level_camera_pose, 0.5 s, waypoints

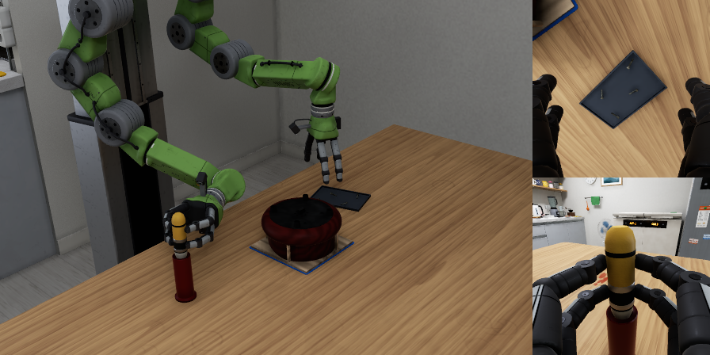R -212 729 1251, -33 -3 -94, -94 -2 33, 22, tips 19 -19 145, 18 19 145, -18 19 145, -18 -19 145. L 119 775 1663, 0 100 0, -28 0 96, 126, tips 19 74 147, 18 -74 147, -18 -74 147, -18 74 147. Base. Camera 883, -2 43 90, 100 4 0
R447682563467497406406498533022t500500500i500500500m500500500r500500500 L530694666500600500472500596126t500500500i500500500m500500500r500500500 B500500500

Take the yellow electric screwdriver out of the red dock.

R447664563467497406406498533008t500528485i500461477m500461477r500540476
